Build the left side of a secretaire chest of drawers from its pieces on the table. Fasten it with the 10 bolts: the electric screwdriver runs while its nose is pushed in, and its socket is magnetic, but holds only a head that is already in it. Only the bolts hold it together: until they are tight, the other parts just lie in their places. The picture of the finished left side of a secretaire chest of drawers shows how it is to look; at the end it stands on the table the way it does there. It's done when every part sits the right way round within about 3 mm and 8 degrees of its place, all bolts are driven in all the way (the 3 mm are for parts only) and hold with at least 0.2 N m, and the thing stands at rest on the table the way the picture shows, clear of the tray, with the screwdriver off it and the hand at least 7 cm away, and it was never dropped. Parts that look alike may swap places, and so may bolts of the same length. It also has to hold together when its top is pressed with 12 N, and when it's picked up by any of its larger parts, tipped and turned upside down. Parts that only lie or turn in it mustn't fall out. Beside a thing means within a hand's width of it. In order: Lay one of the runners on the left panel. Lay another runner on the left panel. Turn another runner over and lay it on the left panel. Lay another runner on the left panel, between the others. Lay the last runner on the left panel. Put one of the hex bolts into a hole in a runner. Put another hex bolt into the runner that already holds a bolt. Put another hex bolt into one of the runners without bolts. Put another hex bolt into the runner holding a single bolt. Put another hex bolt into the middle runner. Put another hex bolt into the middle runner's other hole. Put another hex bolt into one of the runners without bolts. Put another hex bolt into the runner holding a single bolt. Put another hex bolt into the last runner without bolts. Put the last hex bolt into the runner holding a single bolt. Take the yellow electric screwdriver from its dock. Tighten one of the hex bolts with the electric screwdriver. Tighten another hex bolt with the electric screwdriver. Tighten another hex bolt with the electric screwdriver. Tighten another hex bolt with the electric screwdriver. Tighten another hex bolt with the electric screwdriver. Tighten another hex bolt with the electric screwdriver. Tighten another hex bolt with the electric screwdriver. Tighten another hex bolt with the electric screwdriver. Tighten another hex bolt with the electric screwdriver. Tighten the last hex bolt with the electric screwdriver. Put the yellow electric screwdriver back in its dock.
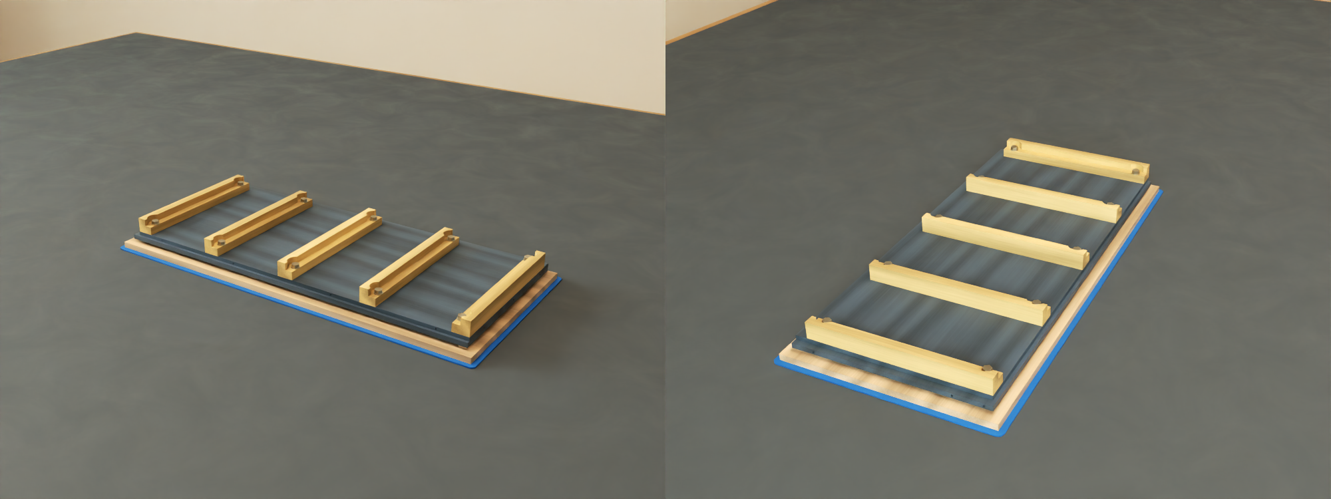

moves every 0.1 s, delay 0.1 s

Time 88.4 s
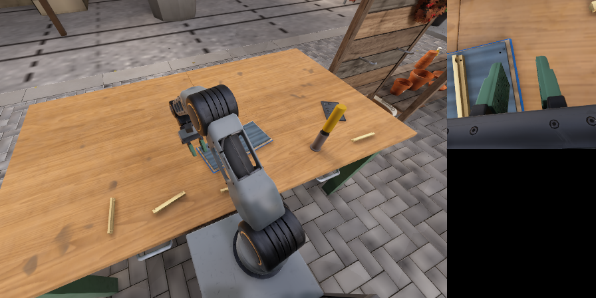C553 R474651357538564433413501451035e492571331

R452499470500504500500
R453499469500504501500
R454500468500504501500
R454501467500505500500
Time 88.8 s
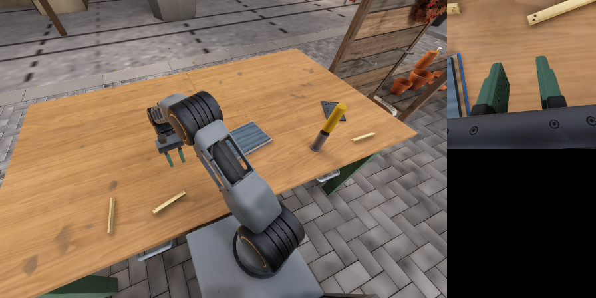C553 R454651344534564431410501456035e483572325

R454502465500505500500
R456502466500504501500
R457501466500504501500
R458500465500504500500
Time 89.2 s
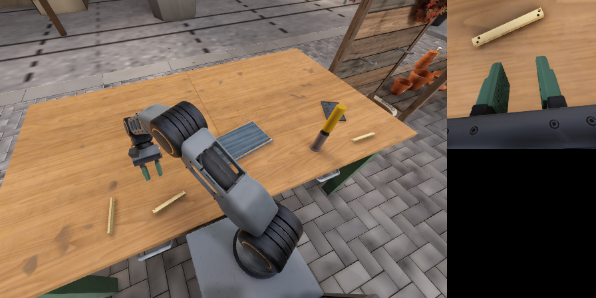C553 R434651329530564429408501462035e475575318

R459500463499504500500
R461501462500504501500
R462501461500505501500
R464500461500504500500
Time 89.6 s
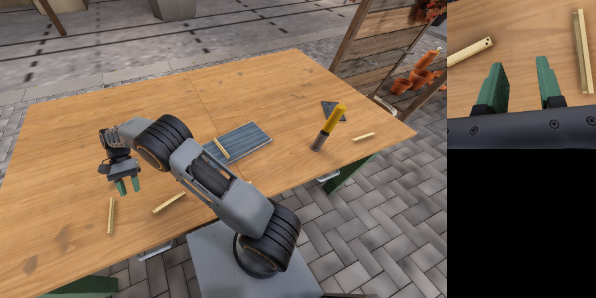C553 R417652314526564428406501467035e467578311

R467501465500504500500
R475502472
R485501481500502501500
R493501491
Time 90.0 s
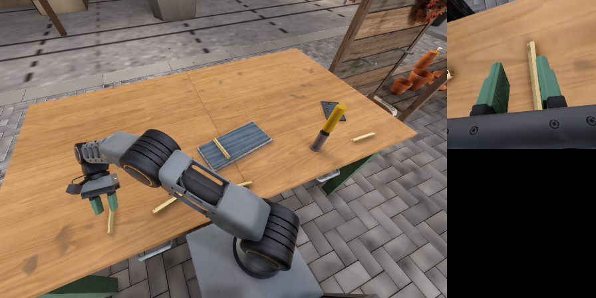C553 R404652299523564427404501471035e462582304

R498500498
hold
hold
hold
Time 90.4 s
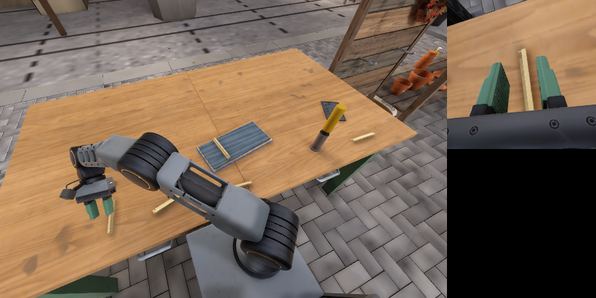C553 R402652297522564427404500472035e461582303

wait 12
R500501500500500500495
R500505500
R500510499
R501516499
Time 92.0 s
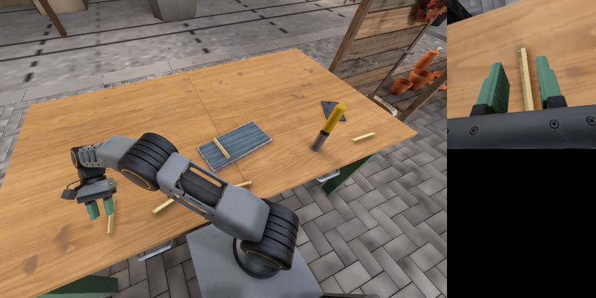C553 R402653297522564427404500472035e461583303

R501520499499500500500
R501519500499500500497
R500514500
R500508500
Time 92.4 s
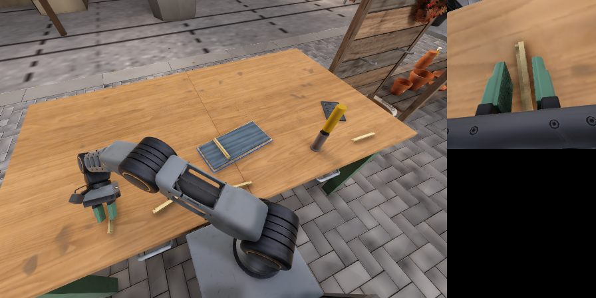C553 R403661296522564426404500472027e459587304

R500505500
hold
R500501500500500500495
hold
